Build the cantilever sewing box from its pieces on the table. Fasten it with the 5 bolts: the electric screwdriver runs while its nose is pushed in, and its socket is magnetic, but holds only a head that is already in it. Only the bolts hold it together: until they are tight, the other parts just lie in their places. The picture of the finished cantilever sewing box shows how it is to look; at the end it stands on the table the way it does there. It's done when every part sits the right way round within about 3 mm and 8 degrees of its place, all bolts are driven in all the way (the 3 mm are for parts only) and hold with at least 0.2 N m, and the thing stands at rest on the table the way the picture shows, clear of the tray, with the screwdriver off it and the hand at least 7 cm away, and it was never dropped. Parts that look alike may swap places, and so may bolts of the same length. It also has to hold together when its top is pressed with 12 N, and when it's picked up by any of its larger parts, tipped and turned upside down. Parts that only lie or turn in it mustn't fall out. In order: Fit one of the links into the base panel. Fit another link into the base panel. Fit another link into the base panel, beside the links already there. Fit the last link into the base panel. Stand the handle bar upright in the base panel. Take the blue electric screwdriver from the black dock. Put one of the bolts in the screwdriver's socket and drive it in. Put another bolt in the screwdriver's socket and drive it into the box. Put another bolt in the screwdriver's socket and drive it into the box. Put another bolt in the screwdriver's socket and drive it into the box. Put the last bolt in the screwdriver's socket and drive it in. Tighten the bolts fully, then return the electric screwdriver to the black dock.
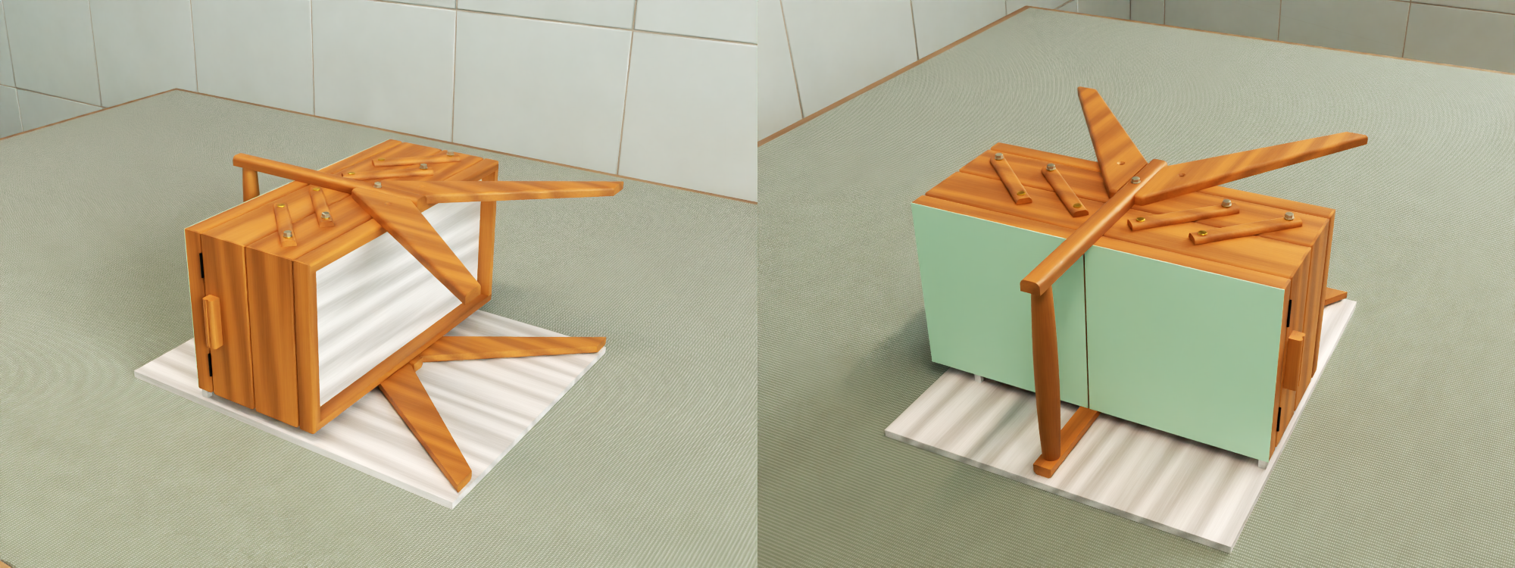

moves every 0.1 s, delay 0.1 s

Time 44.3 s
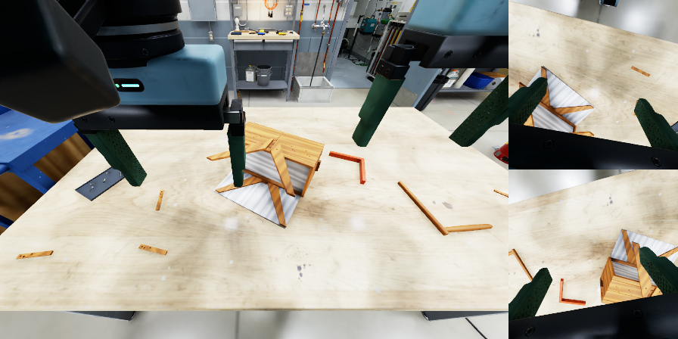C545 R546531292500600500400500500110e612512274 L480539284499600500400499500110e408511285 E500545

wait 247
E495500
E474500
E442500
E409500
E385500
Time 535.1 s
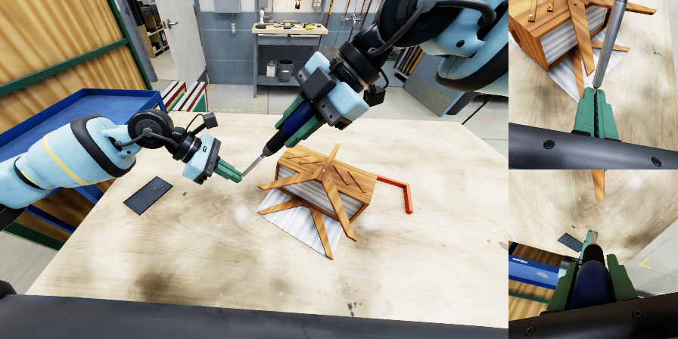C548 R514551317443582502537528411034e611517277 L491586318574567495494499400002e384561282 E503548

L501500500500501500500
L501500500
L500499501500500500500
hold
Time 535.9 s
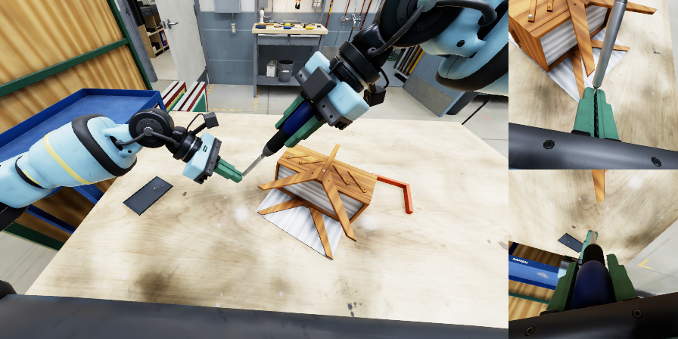C548 R514551317444583503537529412034e611517277 L491586318574567495494499400002e384561283 E503548

R500499499513480499500
R499499499515478499500
R499500499515478500500 L500499500
R499500499515478500500
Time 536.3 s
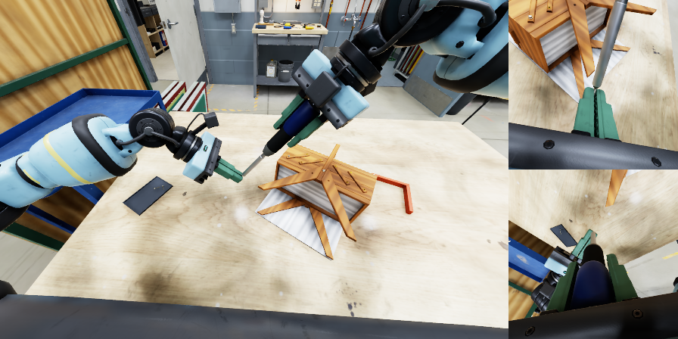C548 R514551317444583503561544434034e611519278 L491586318574567495494499400002e385561283 E503548

R499500500514478500500
R499500500514478499500
R499500500515478499500e499504502
R499500500515478500500
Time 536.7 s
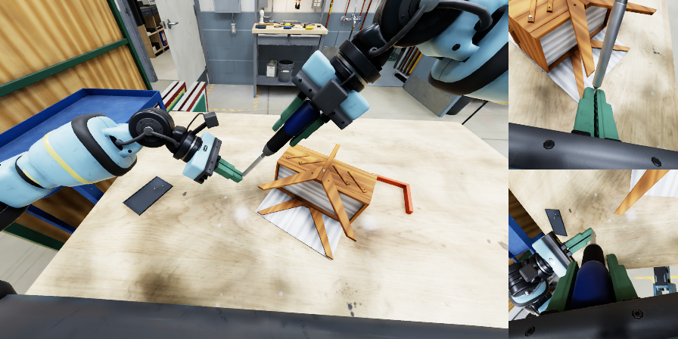C548 R514551317444583503578554469034e611523279 L491585318574567495494499400002e384561283 E503548

R500500500515478500500
R500500499515479500500
R500500499512483500500
R500499500506491500500
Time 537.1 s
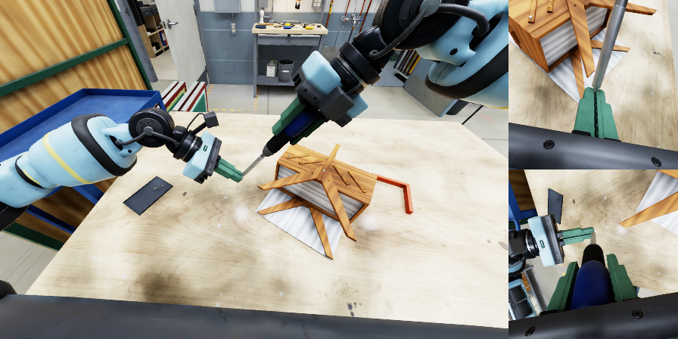C548 R515552317443582504582556507034e611525279 L491585318574567495494499400001e384561283 E503548

R499499500
hold
hold
hold
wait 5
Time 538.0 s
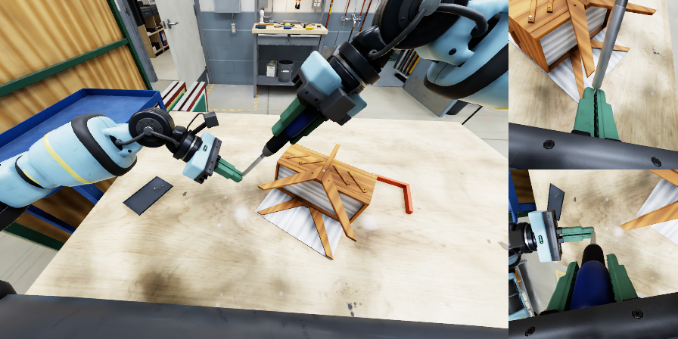C548 R514551317444583504582555513034e610526280 L491585318574567495494499400002e384561283 E503548

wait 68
L500500500500500500514
L500500500500500500508
hold
R504495500 L496497500
R510487500500500499500 L488490500
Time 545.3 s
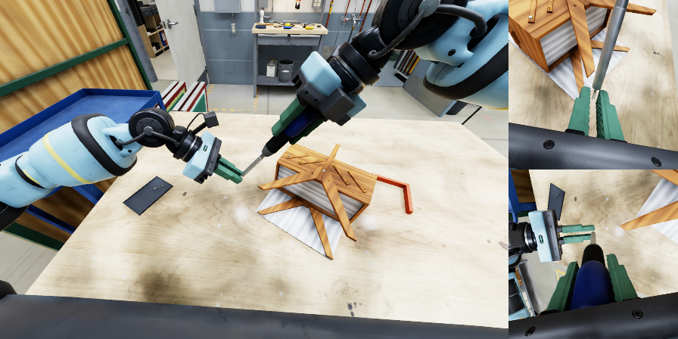C548 R514552317443582504582556513034e610526280 L491585318574567495494499400010e385561283 E503548

R516482505500500495500 L479485501497497501500
R521481513499500490500 L472483503492492503500
R522485521499500485500 L470486505487488505500
R523489528499500481500 L471491506484484506500
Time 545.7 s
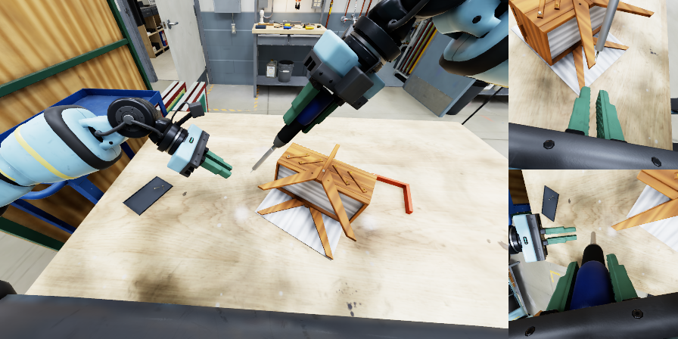C548 R522544321453588503588547513034e607519280 L481579319572569496502491400010e378556279 E503548

R523494532499500479500e470476509 L475496506483482506500
R524498534500500479500 L477499507482481506500
R523503532500500480500 L478500507482480507500
R519510529499501481500 L479502506483480507500
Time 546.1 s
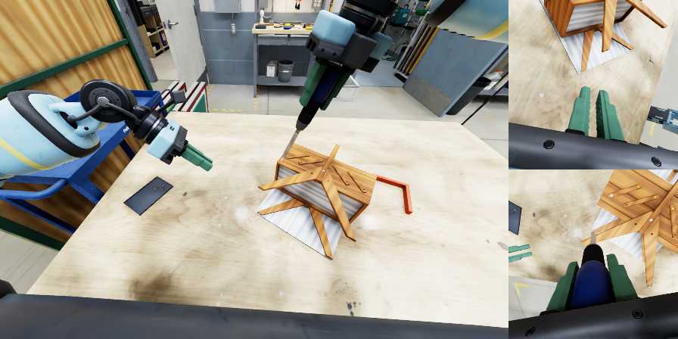C548 R531543333478598501597522513034e597513283 L471577322568574496527470409010e376553277 E503548

R514515523500500485500 L479502507484480507500
R508520515500500491500 L478504507484480507500
R505519508500500496500 L478504507485479507500
R503515503 L479504507486478507500
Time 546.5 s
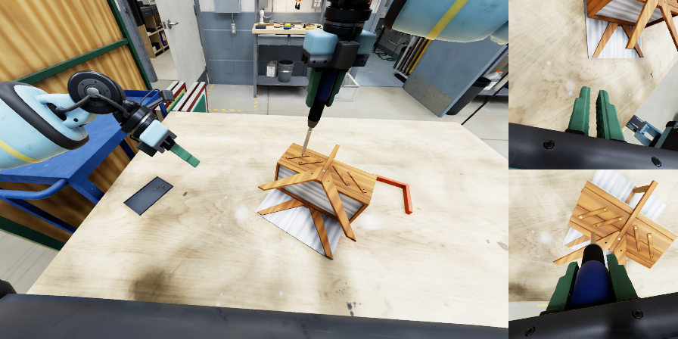C548 R537549343499600500599501512034e587513287 L462578325561579496556453432010e374550275 E503548

R501509500 L479504508486478507500
L479505508486478507500
L479506508487478507500e498492498
L479508508488478507500
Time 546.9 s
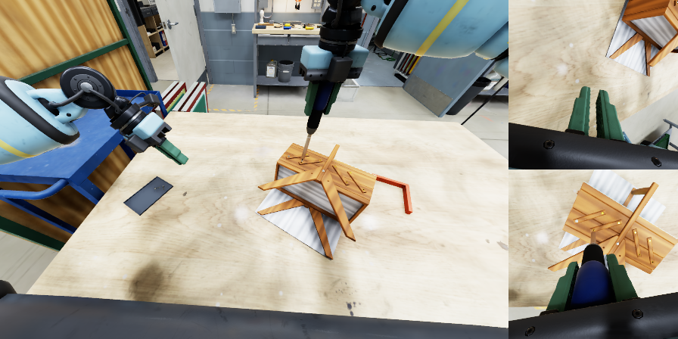C548 R538553344500600500599500512034e588515288 L453580328553584497579449466010e373548274 E503548

L480509508488477507500
L480510507488477506500
L479510507489476506500
L479510507489476507500
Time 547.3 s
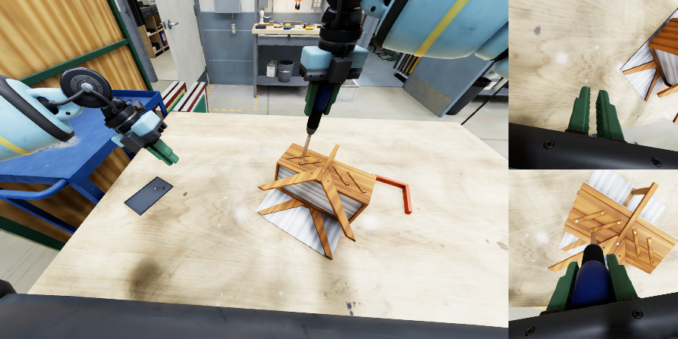C548 R538554344500600500599500512034e588515288 L444584332546589498589454505010e372546273 E503548

L482510507490476507500
L484511507491476506500
L483512508491476506500
L481512508491476507500
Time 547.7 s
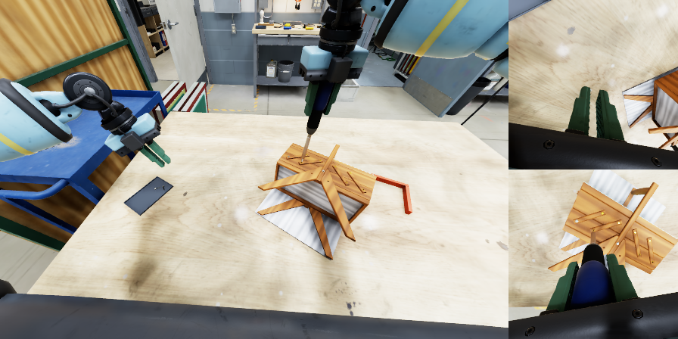C548 R538554344500600500599500512034e588515288 L436589336538593499583467544010e372546273 E503548

L482512508492475507500
L483513508493475506500e501497502
L484514507493475506500
L484513507494475506500
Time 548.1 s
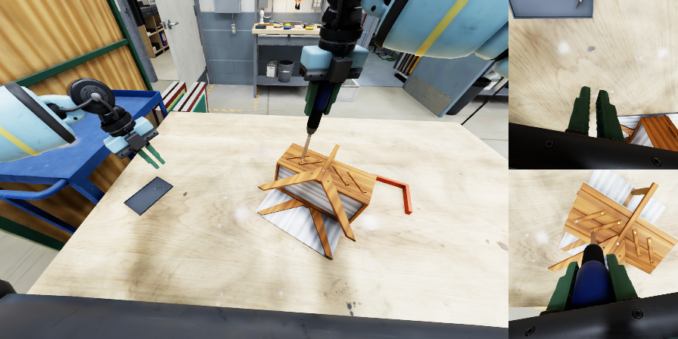C548 R538553344500600500599500512034e588515288 L428595339529596499563482576010e372545273 E503548

L484514507495474507500
L485515507495474507500
L485515507496474506500
L486517506496474506500
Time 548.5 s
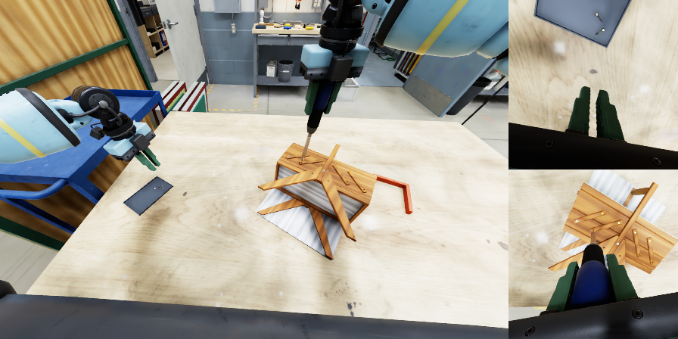C548 R538553344500600500599500512034e588514288 L420601343519598500529494595010e373545274 E503548

L486517506497474506500
L487517505497475506500
L486518505498474506500
L486520506499474506500
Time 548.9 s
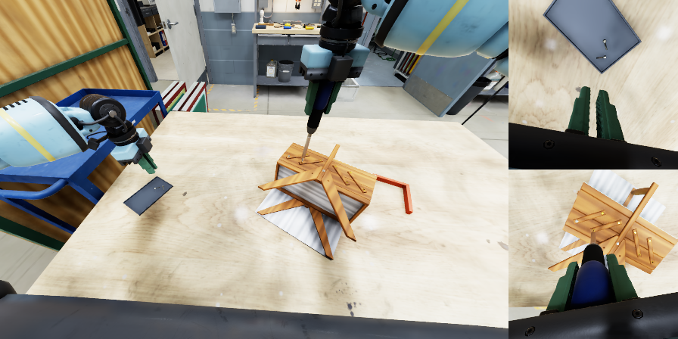C548 R538553344500600500599500512034e588514288 L413609346509600500486501599010e375548276 E503548

L487524507499476505500e506504506
L490528507499479505500
L492529505500484504500
L495530502500492502500
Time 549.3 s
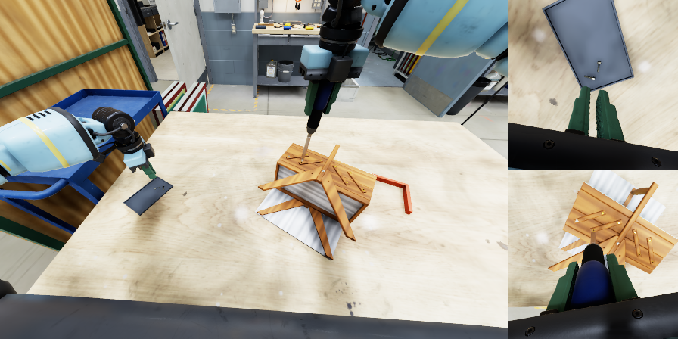C548 R538553344500600500599500512034e588515288 L408619349502600501455500589010e377550278 E503548

L497525501501497501500
L499519500
L500511500500500500500
L501505499
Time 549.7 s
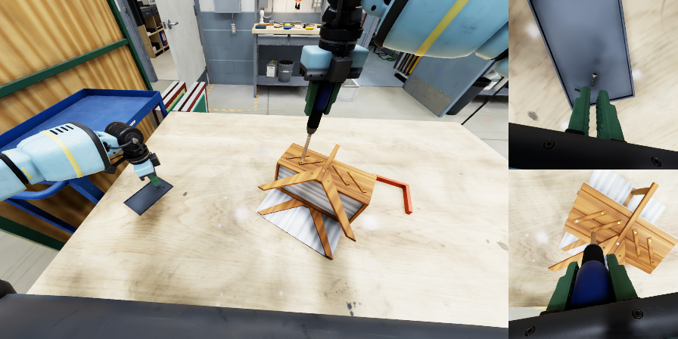C548 R538553344500600500599500512034e588515288 L407630349499600501448499585010e379555279 E503548

hold
hold
hold
hold
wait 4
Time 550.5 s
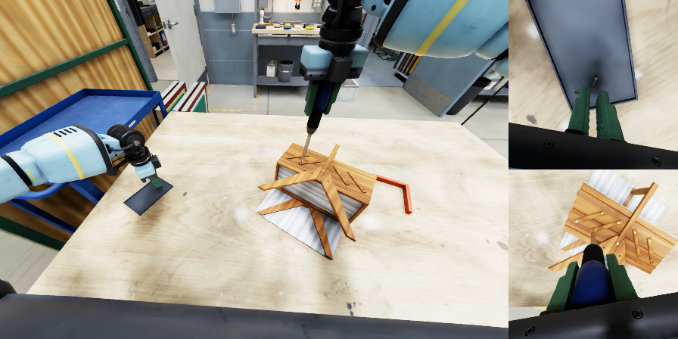C548 R538553344500600500599500512034e588515288 L407632349500600501448499586010e379555279 E503548

hold
hold
hold
hold
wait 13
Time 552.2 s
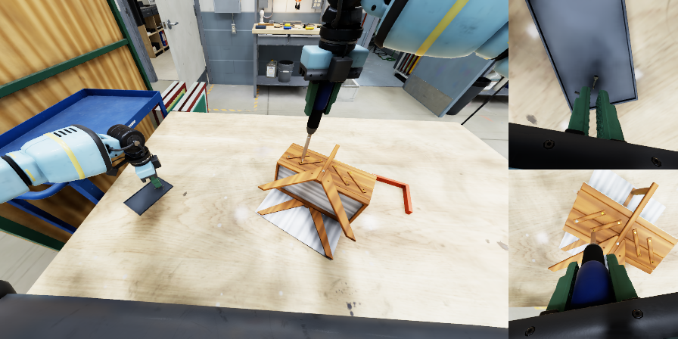C548 R538553344500600500599500512034e588515288 L407632349500600501448499586010e379555279 E503548

hold
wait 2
R501500500
hold
R501501501
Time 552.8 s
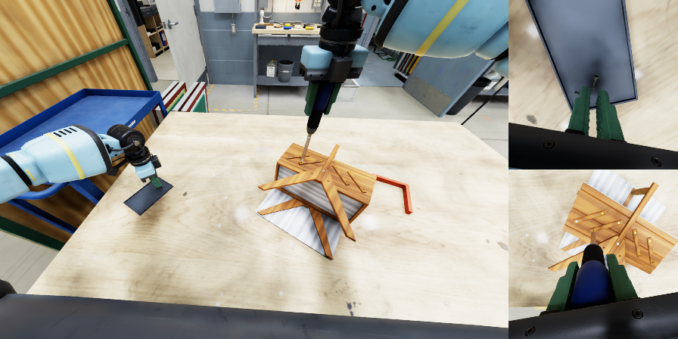C548 R538554344500600500599500512034e588515288 L407632349500600501448499586010e379555279 E503548

R500501501
R499501501
R499501501
hold
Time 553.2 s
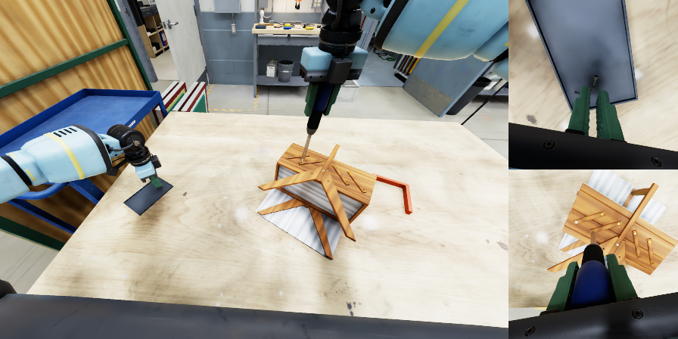C548 R538554344500600500599500512034e588515288 L407632349500600501448499586010e379555279 E503548

R501500500
R501500500
R500501500
R500501500
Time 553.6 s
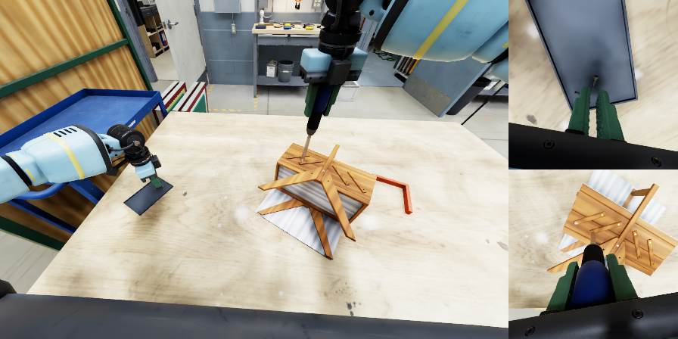C548 R538555345500600500599500512034e588515288 L407632349500600501448499586010e379555279 E503548

R500501499
R500499500
hold
hold
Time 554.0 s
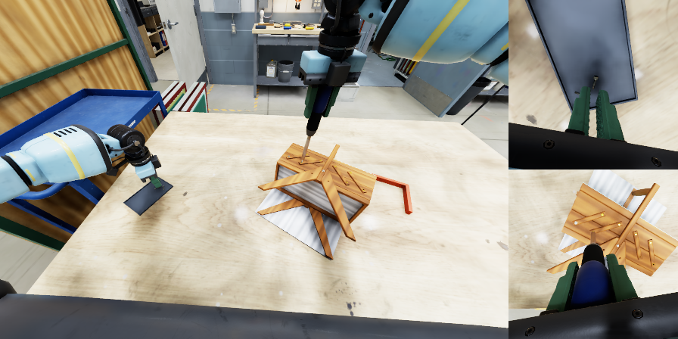C548 R538555345500600500599500512034e588516288 L407632349500600501448499586010e379555279 E503548

hold
hold
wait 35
R500499499
hold
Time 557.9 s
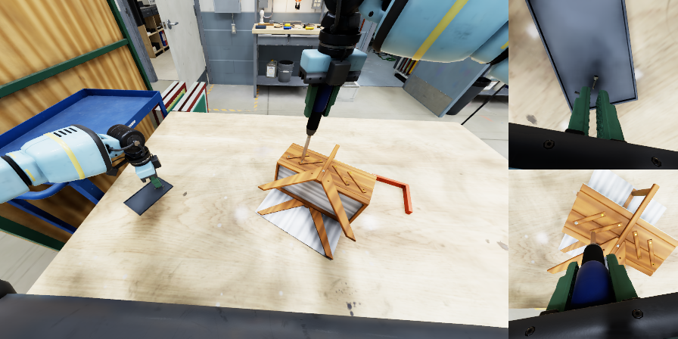C548 R538555345500600500599500512034e588516288 L407632349500600501448499586010e379555279 E503548

R500500499
hold
hold
R500499499
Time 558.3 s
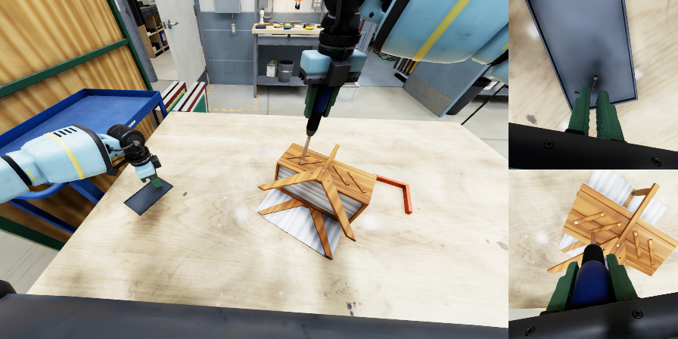C548 R538555344500600500599500512034e588516288 L407632349500600501448499586010e379555279 E503548

hold
R501499500
hold
R499499500
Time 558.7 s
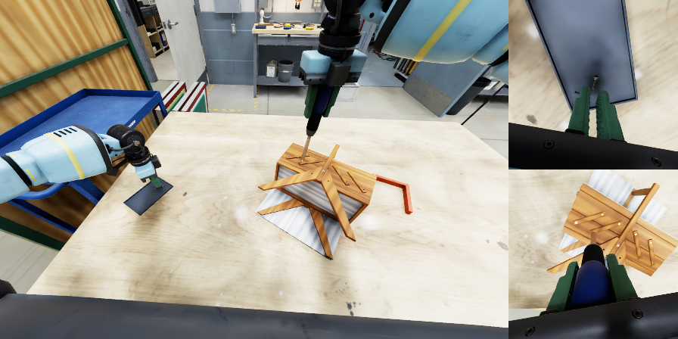C548 R538555344500600500599500512034e589516288 L407632349500600501448499586010e379555279 E503548

R498500500500500499500
hold
R500499500
hold
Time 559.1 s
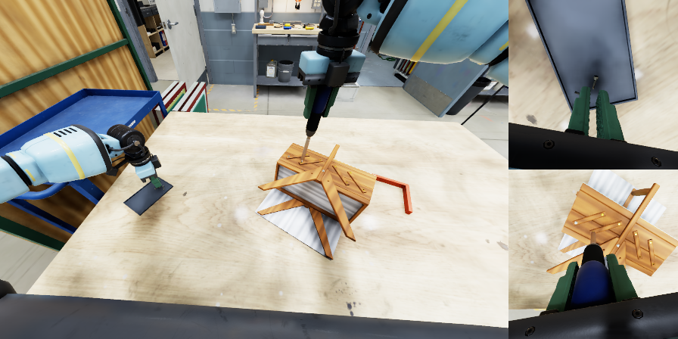C548 R538556344501600500599499512034e588516288 L407632349500600501448499586010e379555279 E503548

hold
hold
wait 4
R500500500
hold
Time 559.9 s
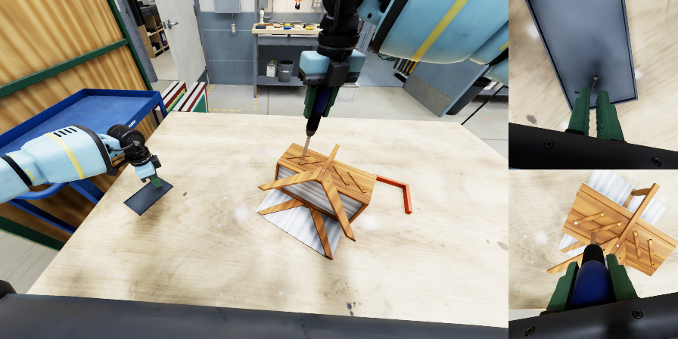C548 R538556344501600500599499512034e588516288 L407632349500600501448499586010e379555279 E503548

R500501499
R500501499
R501501499
R501501499
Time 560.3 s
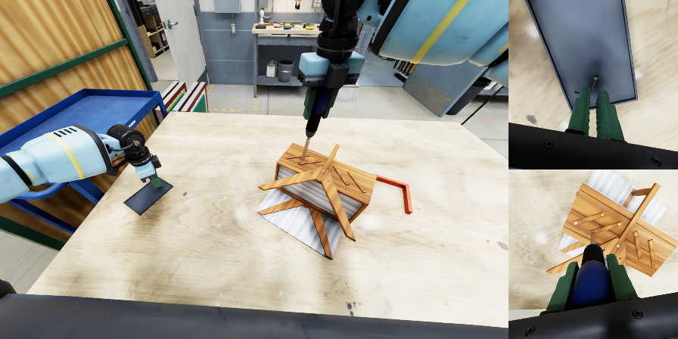C548 R538556344501600500599499512034e588516288 L407632349500600501448499586010e379555279 E503548

hold
R500500500
R500501500
R500501500
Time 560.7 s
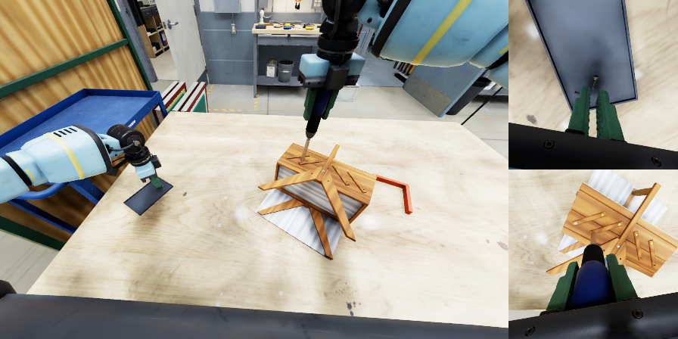C548 R538557344501600500599499512034e589516288 L407632349500600501448499586010e379555279 E503548

R500501500
R500499500
hold
hold
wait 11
